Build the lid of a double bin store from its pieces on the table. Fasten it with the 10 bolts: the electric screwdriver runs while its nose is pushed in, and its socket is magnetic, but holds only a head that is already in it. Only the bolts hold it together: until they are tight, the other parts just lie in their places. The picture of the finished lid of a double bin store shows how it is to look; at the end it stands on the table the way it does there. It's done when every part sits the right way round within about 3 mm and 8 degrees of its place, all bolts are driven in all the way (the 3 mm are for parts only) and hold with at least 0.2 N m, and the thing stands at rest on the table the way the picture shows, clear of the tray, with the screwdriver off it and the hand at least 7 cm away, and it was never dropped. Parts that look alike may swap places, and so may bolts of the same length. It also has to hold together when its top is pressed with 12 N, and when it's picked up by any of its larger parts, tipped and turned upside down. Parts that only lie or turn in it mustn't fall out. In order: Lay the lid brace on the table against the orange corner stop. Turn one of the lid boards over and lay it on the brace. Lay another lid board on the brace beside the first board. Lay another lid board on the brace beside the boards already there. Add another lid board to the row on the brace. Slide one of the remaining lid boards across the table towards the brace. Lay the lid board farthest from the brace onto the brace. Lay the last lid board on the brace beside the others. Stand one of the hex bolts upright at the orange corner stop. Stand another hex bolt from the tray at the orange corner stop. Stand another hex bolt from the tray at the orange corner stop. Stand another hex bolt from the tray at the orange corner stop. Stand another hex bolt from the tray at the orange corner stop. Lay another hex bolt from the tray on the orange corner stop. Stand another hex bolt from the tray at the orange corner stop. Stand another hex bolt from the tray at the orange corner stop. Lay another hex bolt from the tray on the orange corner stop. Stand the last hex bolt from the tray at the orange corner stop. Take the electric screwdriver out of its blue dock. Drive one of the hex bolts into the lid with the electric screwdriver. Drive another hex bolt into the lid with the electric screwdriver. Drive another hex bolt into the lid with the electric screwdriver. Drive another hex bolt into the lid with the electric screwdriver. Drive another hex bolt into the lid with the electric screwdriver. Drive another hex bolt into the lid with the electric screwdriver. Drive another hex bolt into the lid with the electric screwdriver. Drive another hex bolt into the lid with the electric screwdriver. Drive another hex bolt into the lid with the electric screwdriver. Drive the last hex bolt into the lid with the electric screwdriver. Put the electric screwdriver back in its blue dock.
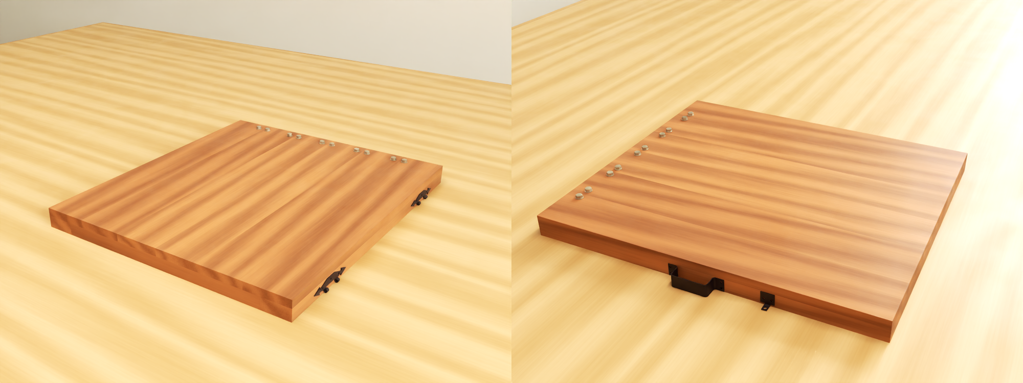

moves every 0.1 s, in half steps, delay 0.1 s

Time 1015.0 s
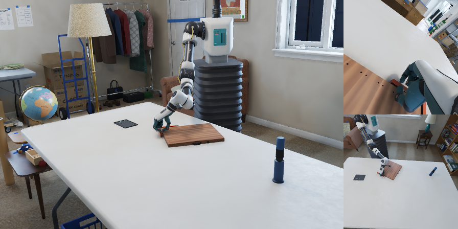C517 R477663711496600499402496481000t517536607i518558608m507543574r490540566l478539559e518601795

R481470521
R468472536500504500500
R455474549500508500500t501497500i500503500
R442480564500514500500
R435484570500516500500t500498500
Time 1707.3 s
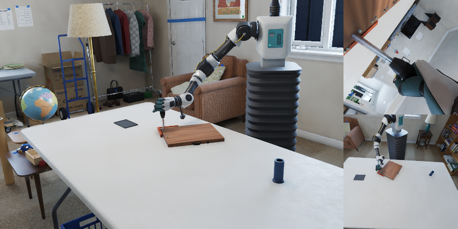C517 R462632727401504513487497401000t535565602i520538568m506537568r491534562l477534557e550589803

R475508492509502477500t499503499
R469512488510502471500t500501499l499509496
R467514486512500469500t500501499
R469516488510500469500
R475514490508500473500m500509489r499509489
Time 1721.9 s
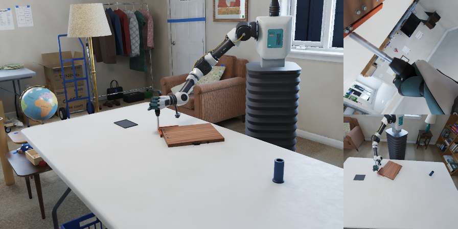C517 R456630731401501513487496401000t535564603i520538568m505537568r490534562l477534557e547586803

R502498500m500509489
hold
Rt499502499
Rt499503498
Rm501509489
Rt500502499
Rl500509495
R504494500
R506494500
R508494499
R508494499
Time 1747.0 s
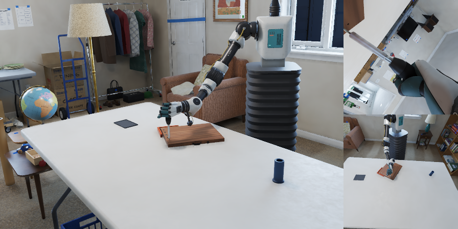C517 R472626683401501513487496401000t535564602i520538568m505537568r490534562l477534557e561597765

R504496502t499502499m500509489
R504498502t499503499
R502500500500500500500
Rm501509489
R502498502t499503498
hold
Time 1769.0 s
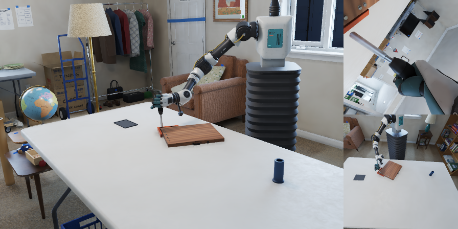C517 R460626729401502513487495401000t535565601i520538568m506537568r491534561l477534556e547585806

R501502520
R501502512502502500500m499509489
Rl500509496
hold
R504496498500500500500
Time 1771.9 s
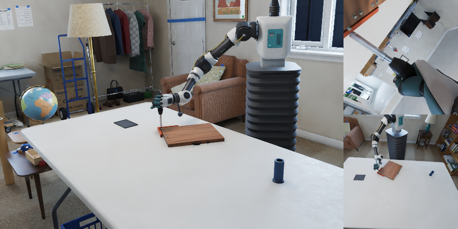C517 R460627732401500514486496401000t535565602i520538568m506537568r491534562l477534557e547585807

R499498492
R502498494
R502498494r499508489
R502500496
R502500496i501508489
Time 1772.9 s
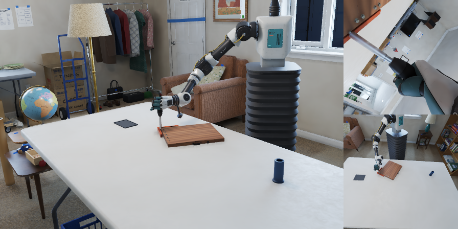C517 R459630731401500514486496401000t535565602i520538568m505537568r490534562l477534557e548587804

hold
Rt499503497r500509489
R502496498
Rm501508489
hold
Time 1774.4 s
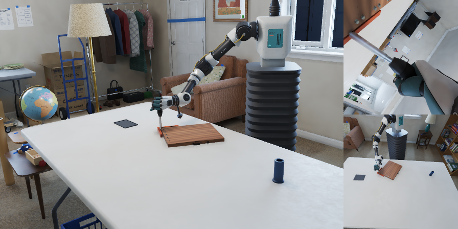C517 R459630730401501513486496401000t535565602i520538568m506537568r491534562l477534557e548588804

R500506500
hold
Rm499508488
hold
R504498500r499508488
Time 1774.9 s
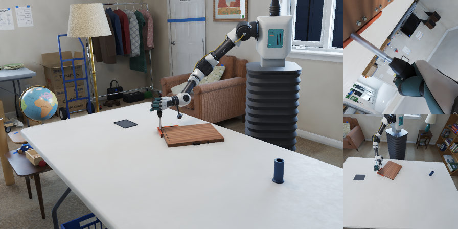C517 R459631730401502513486496401000t535565602i520538568m505537568r491534562l477534557e549588803

R506494502
R506494502
hold
R504496500m500508489
Rl500509495
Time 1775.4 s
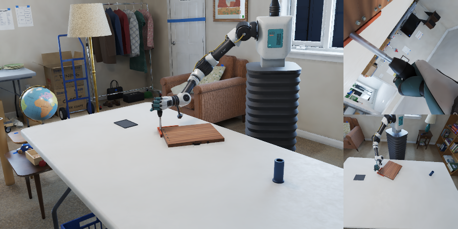C517 R459631730401501514486496401000t535565602i520538568m505537567r490534561l477534556e549588804

Rr500509489
hold
Rt499504498
Rm501509489
Rl500509496
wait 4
Rt499504497
Rm500509489
hold
hold
hold
R504494498i502508489
R504490498
R504482498m499509489
R504476500t499503498
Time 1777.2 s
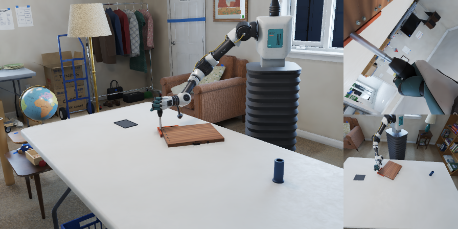C517 R459630730401501514486496401000t535565602i520538568m506537568r491534561l477534556e548587804

R504470500
R502470500r499509490
R505474486t498503498
R512484469m500509490
R521488449
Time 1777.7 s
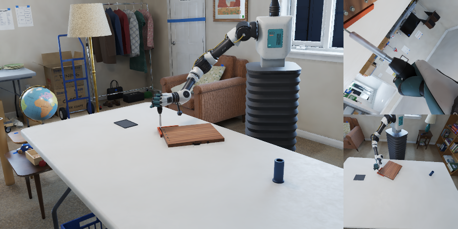C517 R460625729401500514486496401000t535565602i520538568m505537568r491534562l477534557e547585805

R528490432i501509489
R534490416
R536492407
R536490405
R534490410500498498500
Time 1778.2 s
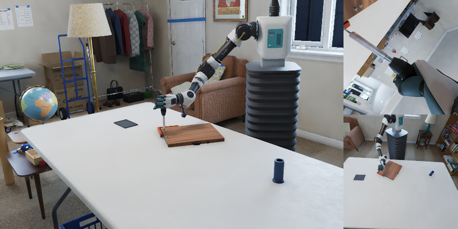C517 R467623710401500514486496401000t534565602i520538568m505537568r490534562l477534557e554595791

R531494418
R527496428m500508489
R524498436
R520498445
R517500455
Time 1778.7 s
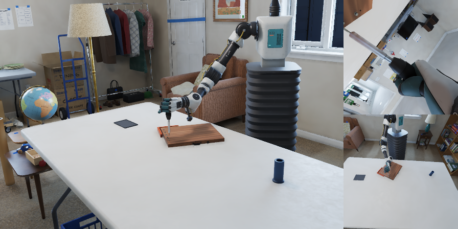C517 R473623691401500514486496401000t534565602i520538568m505537568r490534562l477534557e560599774

R516500463
R512502475r500508489
R509502483
R506502494
hold
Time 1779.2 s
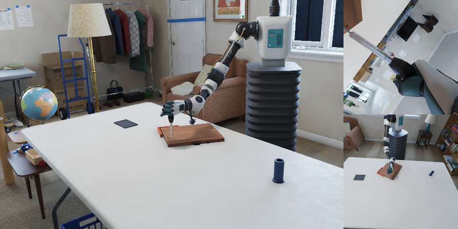C517 R476625683401500513487496401000t534565602i520538568m505537568r491534562l477534557e563599767

R502496502500500498500i501508489
R502494502l499509496
hold
Rt498504498
Rr499508489
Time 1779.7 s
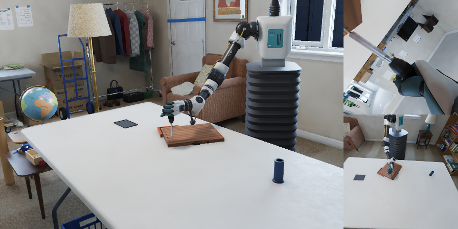C517 R476625683401501513487497401000t534565602i520538568m505537568r491534562l477534557e563599767

hold
hold
hold
hold
hold
Rt499504497
Rm501508488l500509495
hold
hold
hold
hold
Rm500508489
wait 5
R500496498
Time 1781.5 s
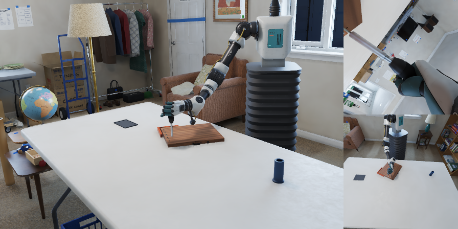C517 R476625683401501513487497401000t534565602i520538568m506537568r490534562l477534557e563599767

R498498496
R498498496m499508489
R498498496
R498494496t499504497
R498494496r500508488
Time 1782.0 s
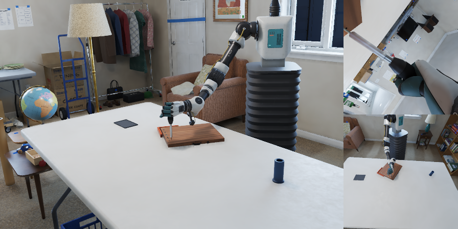C517 R475626682401501513487497401000t534565602i520538568m505537568r490534562l477534557e562598765

R498494496
R498494496
R498494498
R498496498
R498496498m500509489
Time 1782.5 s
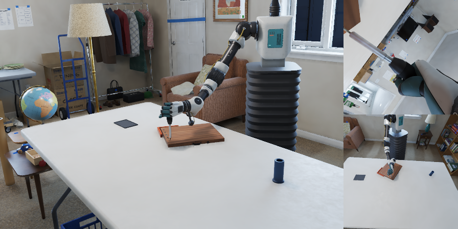C517 R474626681401501513487497401000t534566601i520538568m505537567r491534561l477534556e562597763

R498496496r500509489
R498496496t500503498
R498494496
R498496500
R500498502
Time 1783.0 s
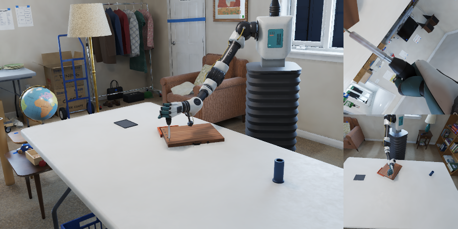C517 R473626680401501513487497401000t535565601i520538568m505537568r491534561l477534556e561596761

R502500502
R502500502
hold
Rt499503499m501509489r499509489
hold
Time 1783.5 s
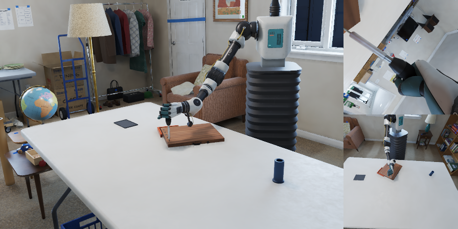C517 R472627680401501513487496401000t535565602i520538568m506537568r491534561l477534556e561596760

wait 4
Ri502508488m500509490
hold
Rt498504497
hold
hold
Rm499509489
R504496502i501508489
R506492502
R506490502
hold
hold
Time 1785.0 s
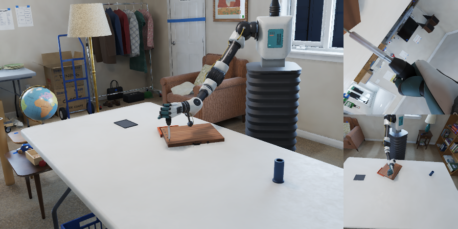C517 R473627680401501513487497401000t535565602i520538568m505537568r491534561l477534557e561596761

R502496500r499509490
R502498500
hold
R502498502m500508489
hold
hold
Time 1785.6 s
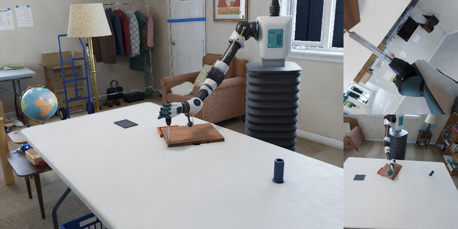C517 R472627680401501513487497401000t535565602i520538568m505537568r490534562l477534557e561596760

hold
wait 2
R504492502m501508489
Rt499503498
hold
Ri501508489
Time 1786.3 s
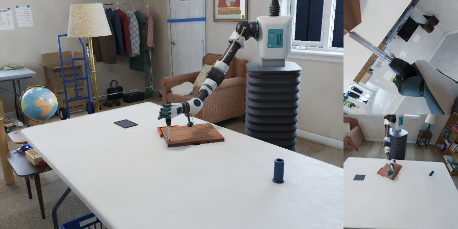C517 R472627680401501513487497401000t535565602i520538568m506537568r491534562l477534557e561596760

hold
Rm500508489
Rr500509489
hold
R504496502
R504498504
R502502504
R498504504
R498504502m499508489
R500504502
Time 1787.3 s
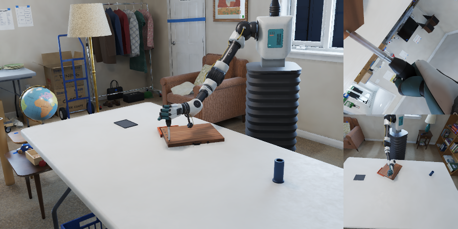C517 R472629680401501513487497401000t535565602i520538568m506537568r491534562l477534557e561595759

R502502502
R504504504
R504506502
hold
Rm500508489
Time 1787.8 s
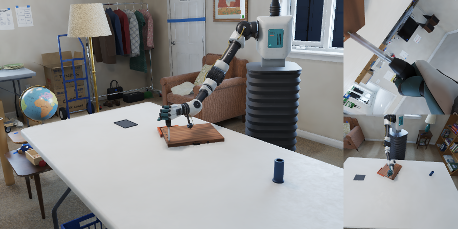C517 R472630680401502513487496401000t535565602i520538568m505537568r491534562l477534557e561595758

Rr499508489
R504502504
hold
Rt500504497
hold
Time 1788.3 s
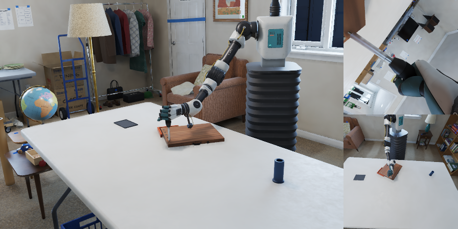C517 R472630680401502513487497401000t535565602i520538568m505537568r490534562l477534557e561595758

R504504502
Rm501508489
hold
hold
hold
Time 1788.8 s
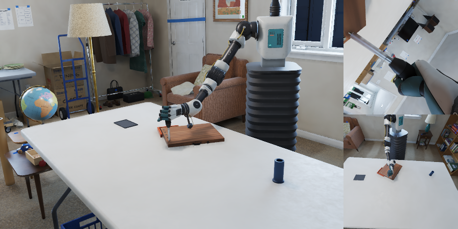C517 R472630680401502513487497401000t535565601i520538568m506537568r490534562l477534557e561595758

R504504504
Rt499503498
hold
hold
Rm500508489
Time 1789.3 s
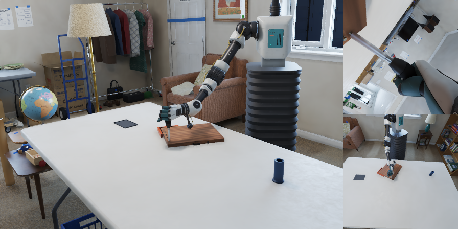C517 R472630680401503513487496401000t535565601i520538568m506537568r490534562l477534557e561595758

R506504502
hold
Rt498503498r500508488
hold
hold
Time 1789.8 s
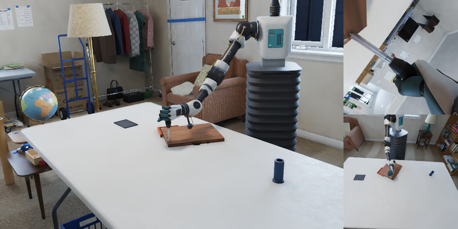C517 R472630680401502513487497401000t535565601i520538568m506537568r491534562l477534557e561594758

Rt499503499
hold
hold
Rt499504498
hold
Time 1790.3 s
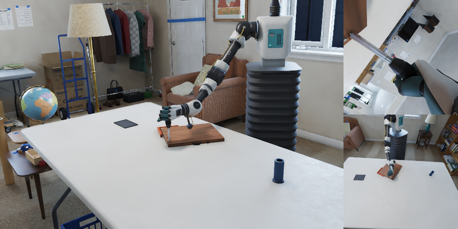C517 R472631680401502513487497401000t535565602i520538568m506537568r491534562l477534557e561594758

hold
R506504504t499504497m499508489
hold
hold
Rr500509489
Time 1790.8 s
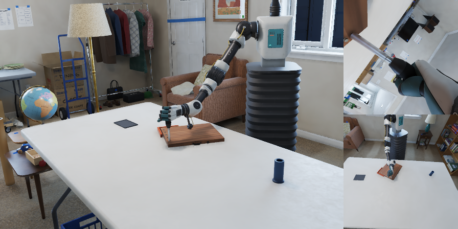C517 R472631680401502513487496401000t535565602i520538568m505537568r491534562l477534557e561595758

R504502502
Rm500508489
R504504502
hold
hold
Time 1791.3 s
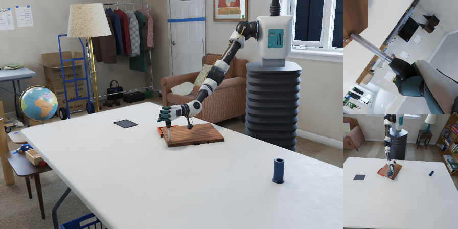C517 R472631680401502513487497401000t535565602i520538568m505537568r491534562l477534557e561594757

R504502504t499504497
Rm501508489
R504504504
hold
hold
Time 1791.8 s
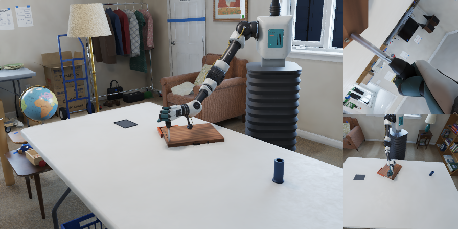C517 R472631680401503513487496401000t535566601i520538568m506537568r491534562l477534557e561594757

hold
Rl500508495
hold
hold
hold
Rm500508489r499508489
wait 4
R502502506498502500500t499503498
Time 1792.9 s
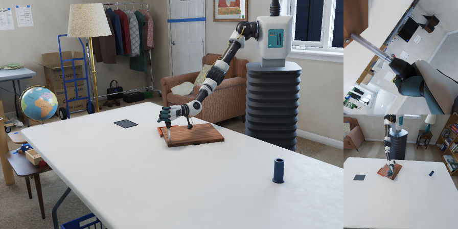C517 R472631680401503513487496401000t535566601i520538568m506537568r490534562l477534557e561594757

R497502510494502494500
R487506515489500485500m499508489
R481510519485500479500
R476514524482500475500
R474516524480502471500
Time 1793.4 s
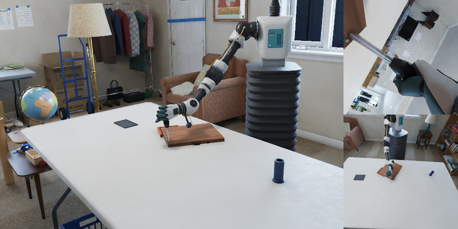C517 R467634683402518512486489402000t535565601i520538568m505537568r490534562l477534556e558594761

R475516522482502473500
R481514519484500477500
R489508513487500483500m500508488
R497500508
R502492504498500496500
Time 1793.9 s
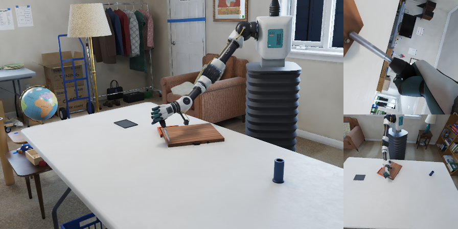C517 R462639687407536509483480404000t535565601i520538568m505537568r490534562l477534556e555592763

hold
hold
Rm501508489
R504494502498500498500
Rt499503499
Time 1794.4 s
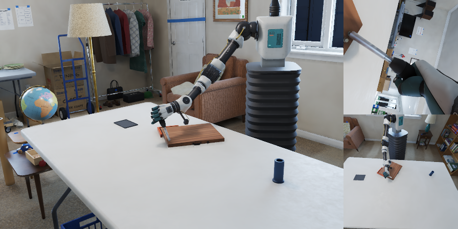C517 R462638687407537509483480404000t535565601i520538568m506537568r490534562l477534556e555592764

hold
hold
Rr500509489l500509496
hold
hold
Rt499504497m500509489
hold
hold
hold
Rm499508489
hold
hold
hold
hold
hold
Rl499509496
hold
Rm500509489
hold
hold
hold
hold
Rt499504497
Rr499508489
Rm501509489l500509495
hold
Rt499504498
hold
hold
hold
hold
Rm500509489
hold
hold
hold
Rm499509489
hold
Ri502508489
hold
hold
hold
hold
hold
Ri501508489m500509489
hold
hold
hold
hold
hold
Rm501509489
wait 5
Rm500509489
hold
hold
hold
hold
Rm499509489
hold
Rr500509489
hold
hold
hold
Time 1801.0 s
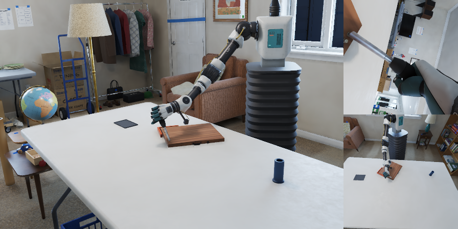C517 R462638687408537509483480404000t535565602i520538568m505537568r491534562l477534556e555592764

hold
Ri501508489l499509496
Rm500509489
hold
Rl500509496
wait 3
R506490500
R510478497502500504500
R512464497505500508500m501509489
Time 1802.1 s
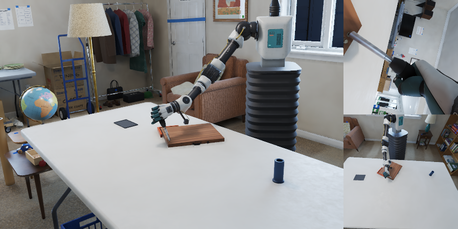C517 R462637686407536509483480403000t535565602i520538568m505537568r491534562l477534557e555592764

R510456499504500506500
R508456503
R515462509502502502500
R527470514502504504500r499508489
R539470519505508508500l500509495
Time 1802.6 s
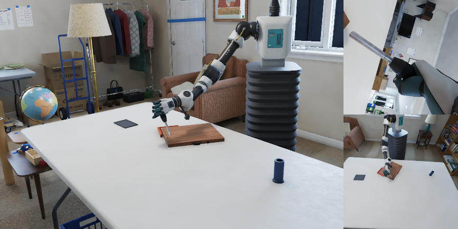C517 R465629687406532511483482403000t535565602i520538568m506537568r491534562l477534557e557595770

R550464525507512512500m500509489
R562458530511514515500
R570458533513516519500t498503497
R570458535515518519500m499509489
R564458532515518517500
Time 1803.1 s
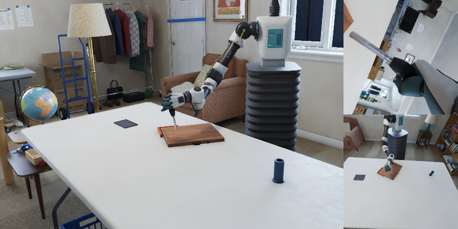C517 R480620695405518524474488404000t535565601i520538568m506537568r490534562l477534556e563602779

R556460528515518515500
R550464525513516515500t499503499
R543468521511512513500
R539474517509510509500
R533476516507508508500l499509496
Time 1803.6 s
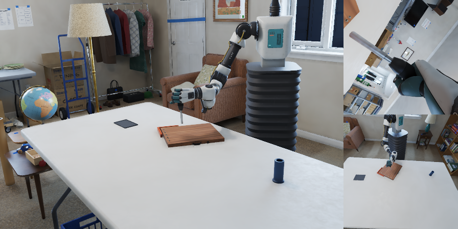C517 R492612702407504536464495407000t535565602i520538568m505537568r490534562l477534556e569606782

R529480514504508506500
R523484509
R514488505502502502500m500509489
hold
R504496502
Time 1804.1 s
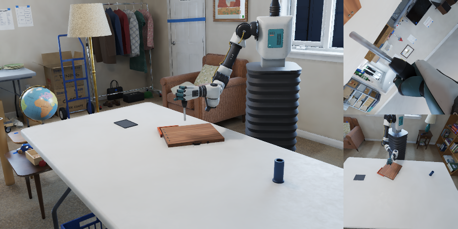C517 R496609704408500539461496408000t535565602i520538568m505537568r490534562l477534557e571607783

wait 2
Ri501508488
hold
Rm501509489
hold
B504502505
Rt499504497l500509495 B511506514
B519512524
